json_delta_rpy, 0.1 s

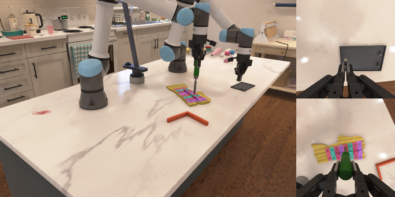R 423 17 206, 0 0 -100, 79 -61 0, 29. L 572 320 75, 1 -3 -100, 18 98 -3, 3. Camera 979 -1115 516, -57 72 -39, 78 62 1

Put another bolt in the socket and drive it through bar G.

{"right": {"position": {"x": 0.2, "y": -0.2, "z": -1.4}, "grip": 0.00}, "left": {"position": {"x": -0.4, "y": -4.6, "z": 5.6}, "rotation": {"roll": -1.7, "pitch": 2.4, "yaw": 2.4}, "grip": 0.00}}
